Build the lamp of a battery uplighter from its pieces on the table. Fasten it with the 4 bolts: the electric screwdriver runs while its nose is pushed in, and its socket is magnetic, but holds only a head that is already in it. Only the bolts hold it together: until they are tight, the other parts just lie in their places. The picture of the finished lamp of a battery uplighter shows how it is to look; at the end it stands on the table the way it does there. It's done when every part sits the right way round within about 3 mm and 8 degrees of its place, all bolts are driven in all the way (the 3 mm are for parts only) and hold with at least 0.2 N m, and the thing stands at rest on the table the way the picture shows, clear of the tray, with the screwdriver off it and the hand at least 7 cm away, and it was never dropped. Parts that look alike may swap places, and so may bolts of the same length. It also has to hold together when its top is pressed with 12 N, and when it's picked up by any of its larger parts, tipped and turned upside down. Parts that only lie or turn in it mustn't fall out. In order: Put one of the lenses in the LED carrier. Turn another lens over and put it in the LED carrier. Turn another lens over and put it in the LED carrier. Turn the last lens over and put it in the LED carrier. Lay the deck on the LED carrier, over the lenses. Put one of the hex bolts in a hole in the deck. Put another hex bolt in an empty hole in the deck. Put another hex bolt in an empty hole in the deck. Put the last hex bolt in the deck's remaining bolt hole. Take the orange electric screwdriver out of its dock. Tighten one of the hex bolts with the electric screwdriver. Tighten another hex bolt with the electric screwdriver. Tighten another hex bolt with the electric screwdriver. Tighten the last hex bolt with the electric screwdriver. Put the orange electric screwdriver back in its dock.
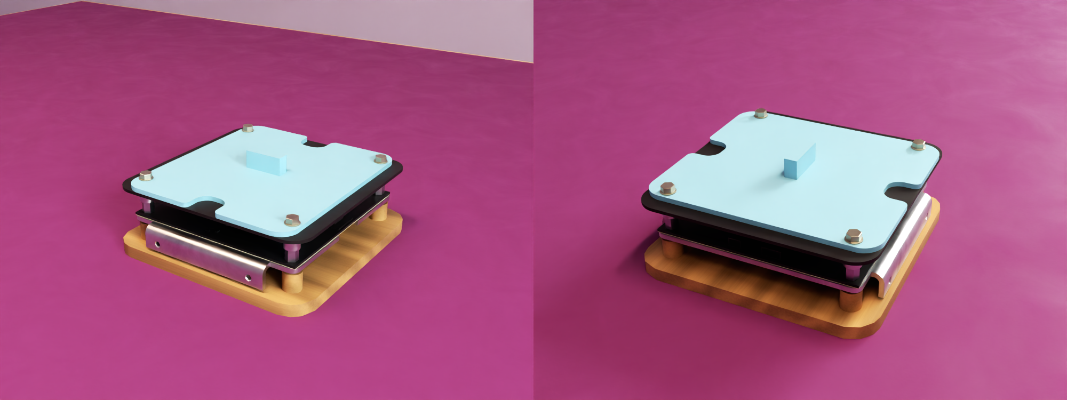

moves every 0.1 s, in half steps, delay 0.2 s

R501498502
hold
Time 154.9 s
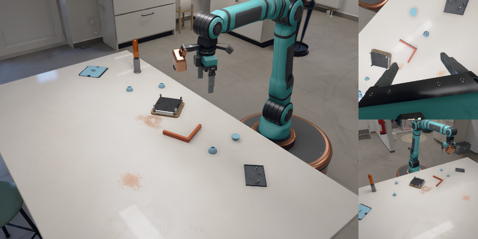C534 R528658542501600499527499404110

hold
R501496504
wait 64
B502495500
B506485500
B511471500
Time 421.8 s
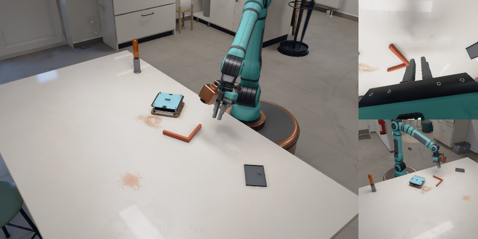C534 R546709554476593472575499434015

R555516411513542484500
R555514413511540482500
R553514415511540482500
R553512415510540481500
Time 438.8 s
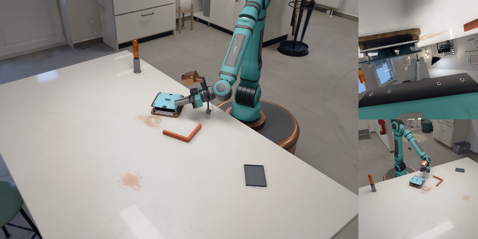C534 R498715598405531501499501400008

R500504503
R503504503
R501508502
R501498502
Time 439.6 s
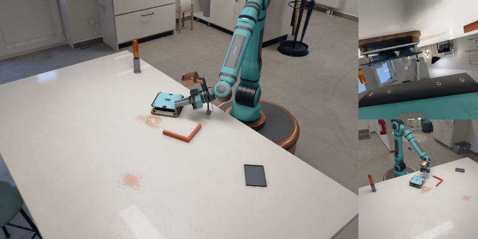C534 R498716598405531501499501400008

hold
R501496502
R500494503
hold
R501494504
R503498503
R503502503
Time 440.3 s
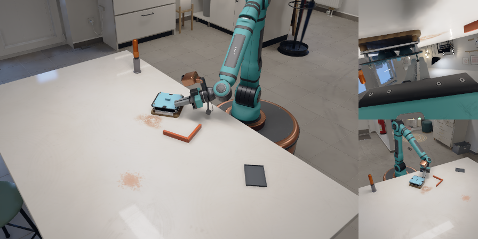C534 R498715598405531501499501400008

R501504502
R501506502
R501506502
R501498502
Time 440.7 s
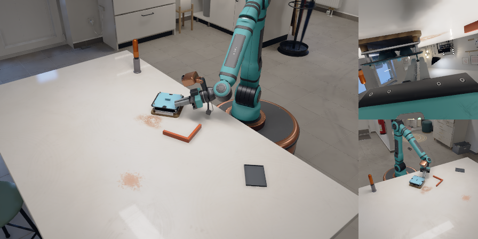C534 R498716598405531501499501400008

hold
hold
hold
hold
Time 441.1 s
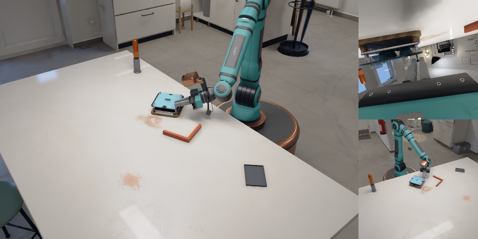C534 R498716598405531501499501400008

hold
R500496503
R500494503
hold
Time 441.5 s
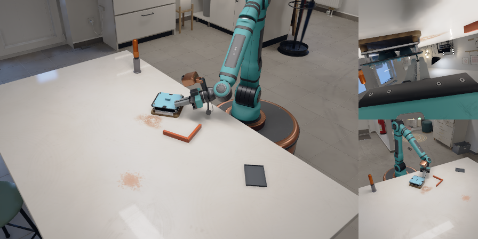C534 R498716598405531501499501400008

hold
R501498502
R501502502
R500504503
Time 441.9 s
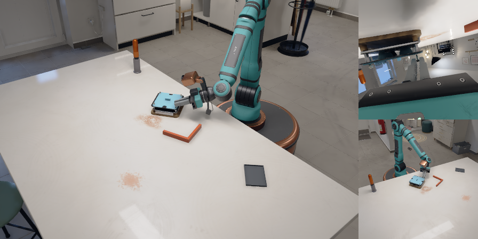C534 R498716598405531501499501400008

R500504503
R501498502
hold
hold
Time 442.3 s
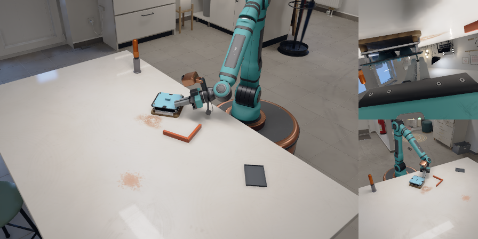C534 R498716598405531501499501400008

hold
hold
hold
hold
R501496502
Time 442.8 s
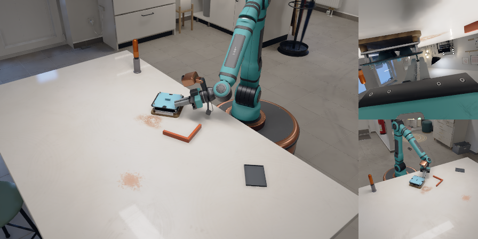C534 R498716598405531501499501400008

R501494502
R503494503
hold
R503500503
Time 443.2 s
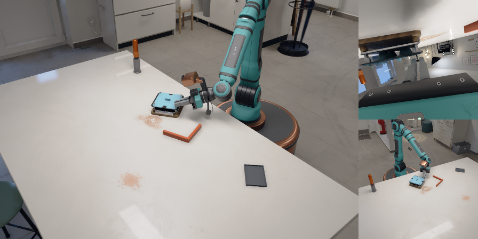C534 R498716598405531501499501400008

R503502503
R501504502
R500504503
R501498502
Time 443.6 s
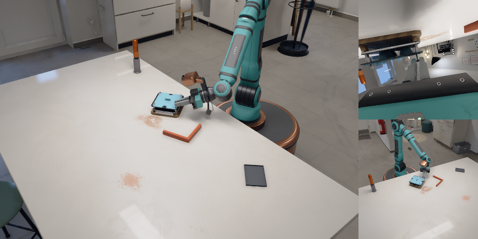C534 R498716598405531501499501400008

hold
hold
hold
hold
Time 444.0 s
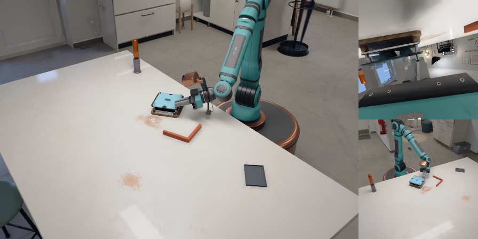C534 R498716598405531501499501400008

hold
hold
R500496503
hold
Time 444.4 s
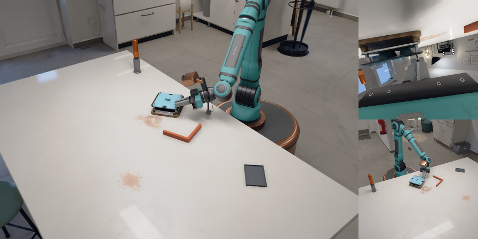C534 R498716598405531501499501400008

R500494503
R500494503
R500498503
R500502503
R501504502
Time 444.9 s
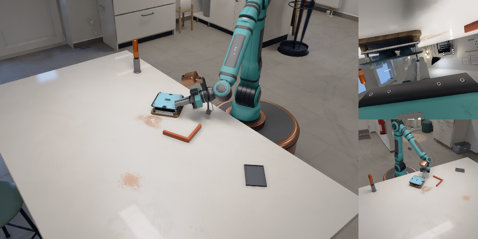C534 R498715598405531501499501400008

R501504502
R501498502500500500500
hold
hold
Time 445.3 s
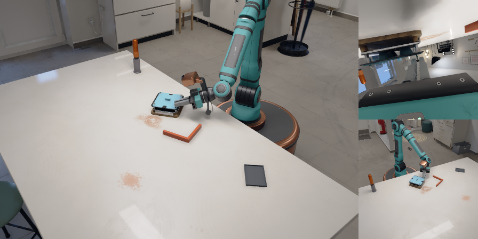C534 R498716598405530501499501400008

hold
hold
hold
hold
